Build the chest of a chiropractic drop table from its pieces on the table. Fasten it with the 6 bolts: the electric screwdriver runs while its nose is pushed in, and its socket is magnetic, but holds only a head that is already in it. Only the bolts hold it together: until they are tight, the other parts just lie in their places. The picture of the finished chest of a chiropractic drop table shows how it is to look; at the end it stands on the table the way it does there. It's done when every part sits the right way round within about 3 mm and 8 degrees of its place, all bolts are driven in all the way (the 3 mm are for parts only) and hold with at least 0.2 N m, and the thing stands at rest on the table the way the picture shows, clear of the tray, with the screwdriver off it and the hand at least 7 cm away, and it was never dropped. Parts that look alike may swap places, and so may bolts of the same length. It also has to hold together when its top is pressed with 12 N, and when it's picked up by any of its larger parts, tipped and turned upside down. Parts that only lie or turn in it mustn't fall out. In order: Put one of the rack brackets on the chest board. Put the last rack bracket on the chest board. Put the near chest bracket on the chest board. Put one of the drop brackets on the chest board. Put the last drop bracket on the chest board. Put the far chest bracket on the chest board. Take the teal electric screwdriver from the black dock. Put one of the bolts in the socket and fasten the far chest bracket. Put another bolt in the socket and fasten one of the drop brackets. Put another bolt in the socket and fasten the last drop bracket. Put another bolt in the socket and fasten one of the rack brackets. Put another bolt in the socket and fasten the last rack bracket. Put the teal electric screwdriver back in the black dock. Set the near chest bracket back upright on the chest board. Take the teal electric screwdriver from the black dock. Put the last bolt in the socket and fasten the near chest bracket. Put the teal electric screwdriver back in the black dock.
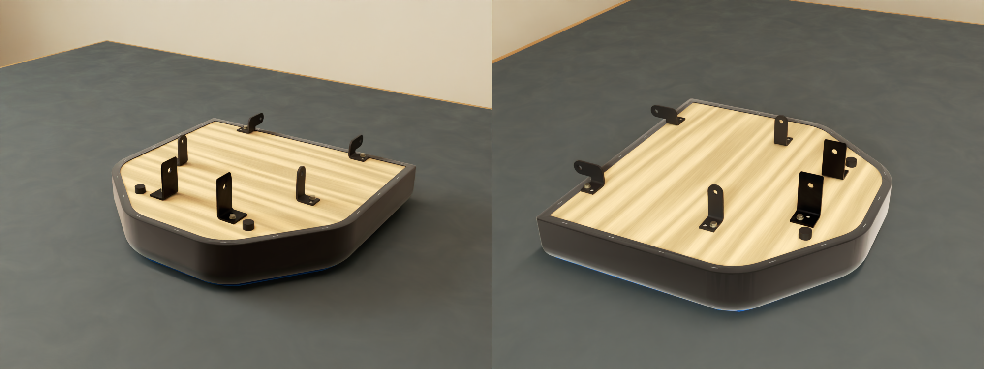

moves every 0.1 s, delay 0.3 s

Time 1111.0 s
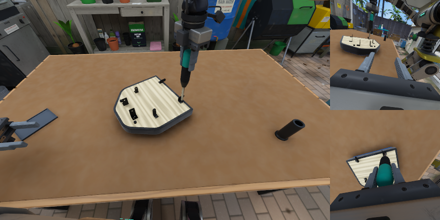C550 R518564353500600500555500417035e563500297 L396587299599500510510499401058e370539248 E504550

hold
hold
hold
hold
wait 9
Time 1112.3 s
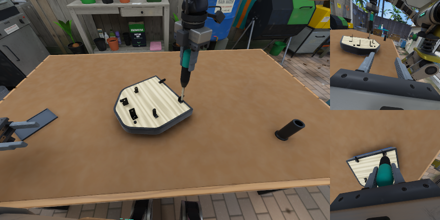C550 R518564353500600500555500417035e563500297 L396587299599500510510499401058e370539248 E504550

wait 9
R500500500
R500499500
R500497500
R500496500
R500496500
R500497499
R500499499
R500501500
R500503500
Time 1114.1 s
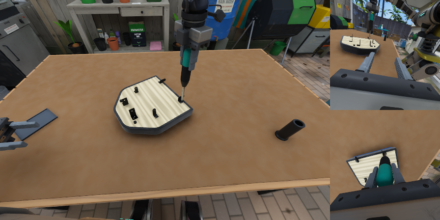C550 R519563353501600500555500417035e563500297 L396587299599500510510499401058e370539248 E504550

R500503500
hold
hold
hold
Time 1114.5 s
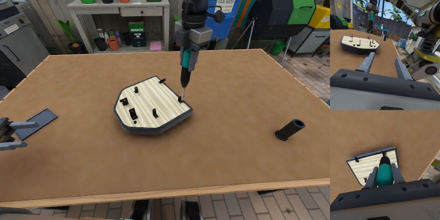C550 R518565353500600500555500417035e563500297 L396587299599500510510499401058e370539248 E504550

hold
hold
hold
hold
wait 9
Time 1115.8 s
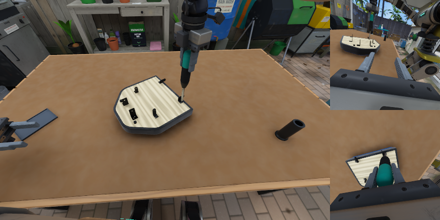C550 R519565353500600500555500417035e563500297 L396587299599500510510499401058e370539248 E504550

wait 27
R500499500
R500500500
R499503500
R499505500
R500506500
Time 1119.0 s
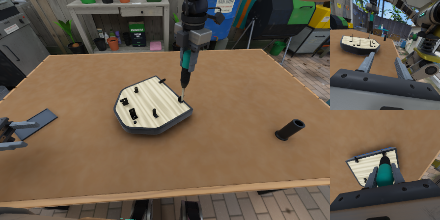C550 R519565353500600500555500417035e563500297 L396587299599500510510499401058e370539248 E504550

R500508500
hold
hold
hold
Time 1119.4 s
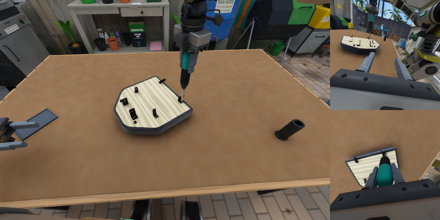C550 R518566353501600500555500417035e563501298 L396587299599500510510499401058e370539248 E504550

R500506500
hold
hold
hold
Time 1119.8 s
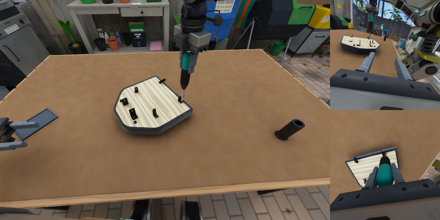C550 R518566353501600500555500417035e563501298 L396587299599500510510499401058e370539248 E504550

hold
hold
hold
hold
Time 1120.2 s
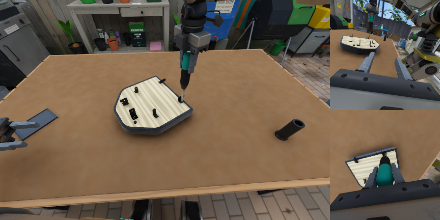C550 R518566353501600500555500417035e563501298 L396587299599500510510499401058e370539248 E504550

hold
hold
R500506500
hold
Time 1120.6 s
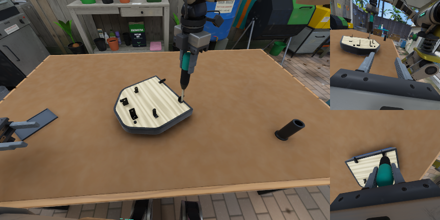C550 R518566353501600500555500417035e563501298 L396587299599500510510499401058e370539248 E504550

hold
hold
R500506500
R501506500
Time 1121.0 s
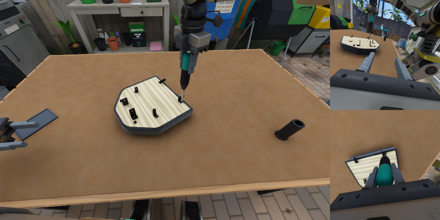C550 R518567353501600500555500417035e563501298 L396587299599500510510499401058e370539248 E504550

hold
hold
hold
hold
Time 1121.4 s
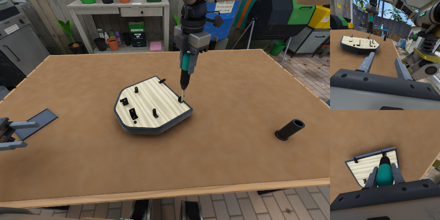C550 R519567353501600500555500417035e563501298 L396587299599500510510499401058e370539248 E504550

R500506500
hold
hold
hold
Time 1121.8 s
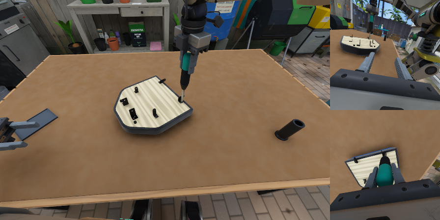C550 R519567353501600500555500417035e563501298 L396587299599500510510499401058e370539248 E504550

R500506501
hold
R500506500
hold
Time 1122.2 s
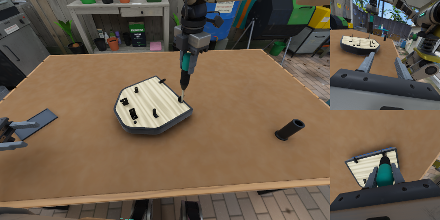C550 R518567353501600500555500417035e563501298 L396587299599500510510499401058e370539248 E504550

hold
hold
hold
hold
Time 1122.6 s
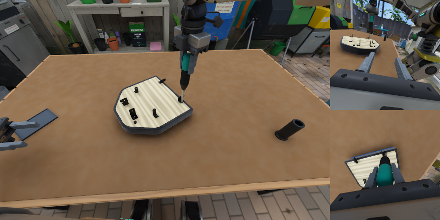C550 R518567353501600500555500417035e563501298 L396587299599500510510499401058e370539248 E504550

hold
hold
hold
hold
